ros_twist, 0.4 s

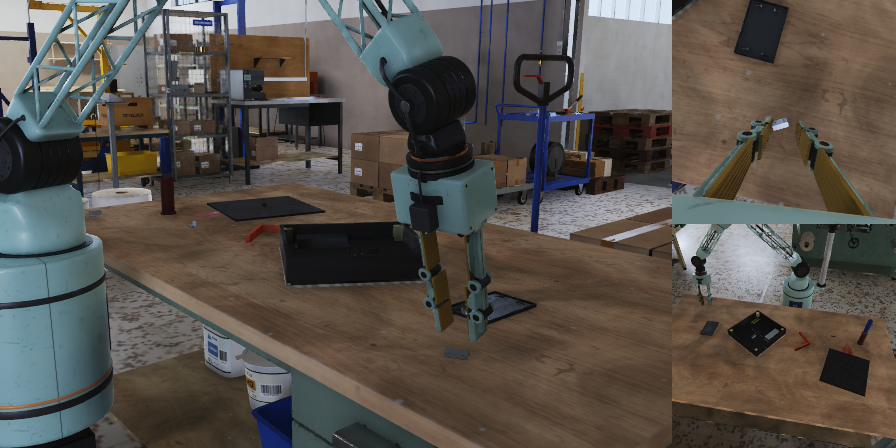R 415 -731 67, 26 3 -97, 12 -99 0, 46. Base. Camera -323 -1336 419, 62 75 -22, 77 -64 0

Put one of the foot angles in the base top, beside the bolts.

twist: {linear: {x: 0.002, y: 0.009, z: -0.011}, angular: {x: 0.02, y: -0.08, z: 0.68}}
gripper: {position: 0.046}
cmd_vel: {linear: {x: 0.000, y: 0.000}, angular: {z: 0.000}}
